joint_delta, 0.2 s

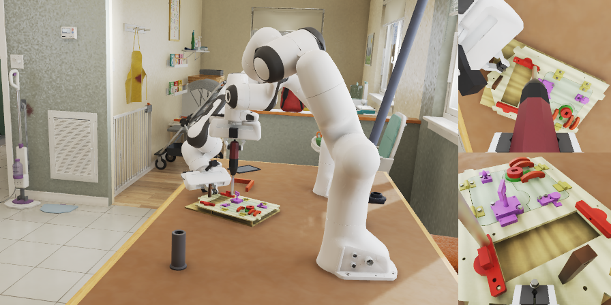R joints -12 49 27 107 34 66 38, 534 -109 38, -56 66 -50, 77 64 0, 2. L joints -5 29 60 113 -29 55 -21, 456 -98 231, 1 -3 -100, -100 -1 0, 34. Camera 208 1623 590, 15 -96 -22, -99 -16 4

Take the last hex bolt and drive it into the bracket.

R501503499499499497499499 L506506496496497506498466
